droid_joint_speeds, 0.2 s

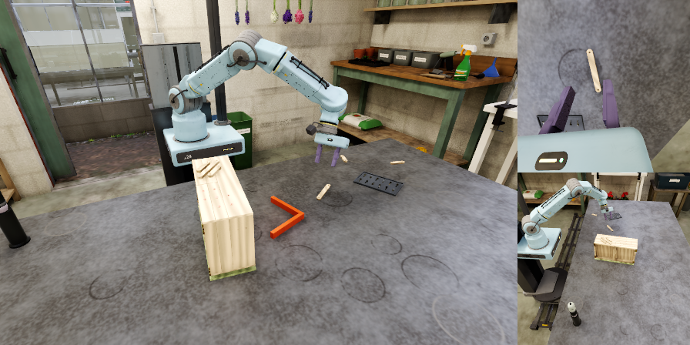R joints -25 56 27 76 -76 81 -77, 589 326 113, 25 -37 -90, -83 -56 0, 44. Torso joints 491. Base. Camera 1272 -188 521, -81 34 -48, 40 91 -2

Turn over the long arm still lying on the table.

[-0.64, 0.40, -0.53, -0.32, -0.45, 0.36, 0.24, 0.63, 0.000, 0.000, 0.000, 0.00]
